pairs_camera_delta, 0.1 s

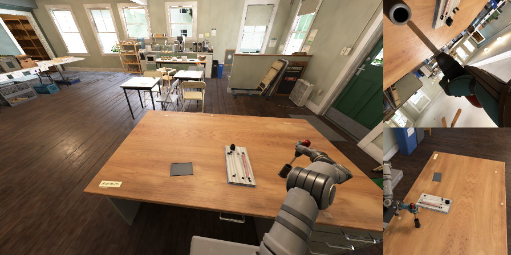R 615 86 704, 60 -43 68, -80 -30 52, 0, tips 31 55 86, 17 30 60, 5 29 59. Base. Camera 732, 0 -80 -59

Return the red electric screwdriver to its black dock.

position x=+0 y=+15 z=+10 rotation rx=-0.5 ry=+0.0 rz=+0.0 thumb thumb_x=-3 thumb_y=+6 thumb_z=-4 index index_x=+1 index_y=+7 index_z=-16 middle middle_x=+0 middle_y=+10 middle_z=-13
